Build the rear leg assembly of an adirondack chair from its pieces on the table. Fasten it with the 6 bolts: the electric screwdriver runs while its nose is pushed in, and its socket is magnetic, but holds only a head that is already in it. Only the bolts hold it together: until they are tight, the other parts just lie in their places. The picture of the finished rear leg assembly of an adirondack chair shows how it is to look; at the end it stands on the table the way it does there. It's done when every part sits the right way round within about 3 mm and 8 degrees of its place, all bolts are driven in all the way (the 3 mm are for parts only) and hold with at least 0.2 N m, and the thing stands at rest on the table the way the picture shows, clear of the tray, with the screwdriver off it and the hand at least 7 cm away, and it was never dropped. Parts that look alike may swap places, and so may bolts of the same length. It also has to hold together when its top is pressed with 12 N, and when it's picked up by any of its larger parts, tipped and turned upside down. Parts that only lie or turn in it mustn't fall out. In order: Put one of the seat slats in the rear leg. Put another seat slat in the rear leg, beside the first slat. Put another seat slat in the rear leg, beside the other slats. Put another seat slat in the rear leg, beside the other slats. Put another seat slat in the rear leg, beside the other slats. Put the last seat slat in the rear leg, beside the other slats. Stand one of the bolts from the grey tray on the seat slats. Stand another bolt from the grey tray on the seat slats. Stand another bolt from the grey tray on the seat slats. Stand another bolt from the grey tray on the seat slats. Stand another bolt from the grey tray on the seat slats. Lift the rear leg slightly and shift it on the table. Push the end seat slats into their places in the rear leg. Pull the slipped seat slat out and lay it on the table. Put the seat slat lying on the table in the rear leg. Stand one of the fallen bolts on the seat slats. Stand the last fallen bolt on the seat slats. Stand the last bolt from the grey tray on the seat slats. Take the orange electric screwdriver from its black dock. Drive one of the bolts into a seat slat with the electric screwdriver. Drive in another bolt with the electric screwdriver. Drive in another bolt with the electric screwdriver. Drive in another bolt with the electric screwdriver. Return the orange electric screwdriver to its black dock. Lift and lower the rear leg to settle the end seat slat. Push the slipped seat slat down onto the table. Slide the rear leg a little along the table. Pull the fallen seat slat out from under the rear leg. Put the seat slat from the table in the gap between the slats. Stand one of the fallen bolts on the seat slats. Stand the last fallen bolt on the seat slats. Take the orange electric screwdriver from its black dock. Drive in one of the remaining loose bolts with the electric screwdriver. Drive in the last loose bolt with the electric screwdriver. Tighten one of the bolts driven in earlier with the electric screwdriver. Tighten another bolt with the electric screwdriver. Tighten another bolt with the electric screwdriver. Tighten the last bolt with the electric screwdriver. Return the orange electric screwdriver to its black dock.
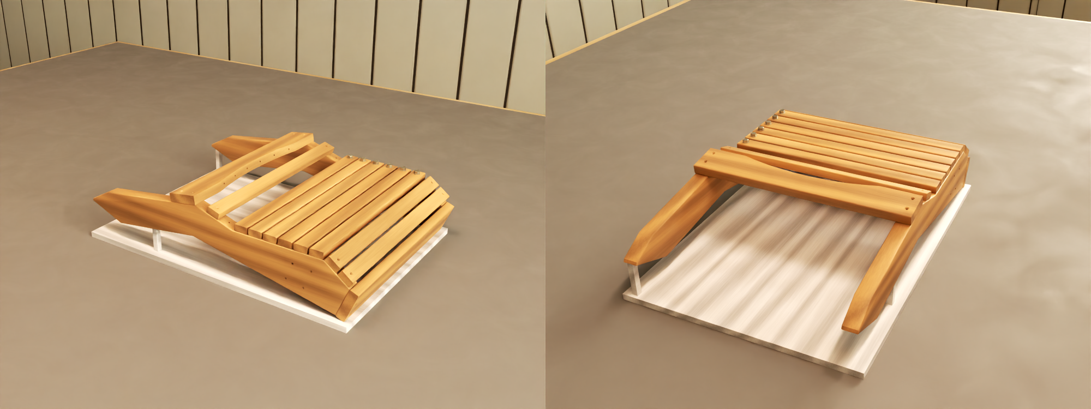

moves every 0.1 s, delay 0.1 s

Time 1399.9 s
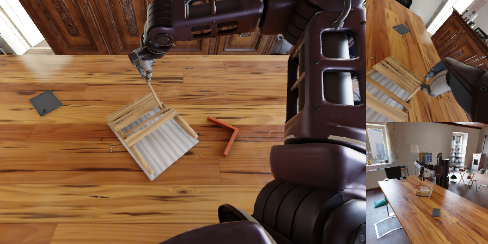C554 R474578350498600501432498573003t513530603i513552605m506538553r492536547l482535543e555524321 E476553

R498484497e499490496
R498482498
R498480498
R498479497
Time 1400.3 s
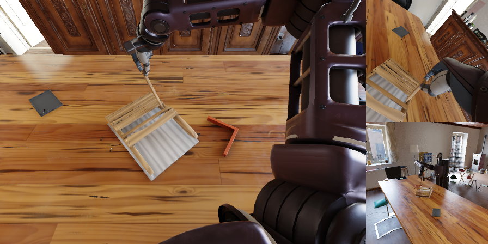C554 R473572350498600501432498573003t513530603i513552605m506538553r492536547l482535543e555521320 E476553

R499479498
R499479498
R498479498
R497479498
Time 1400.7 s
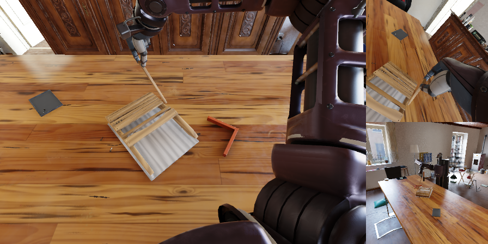C554 R473563349498600501432498573003t513530603i513552605m506538553r492536547l482535543e555518319 E476553

R497480497500500499500
R495482496501499499500
R489486495502497498500e490489497
R481491492503494497500
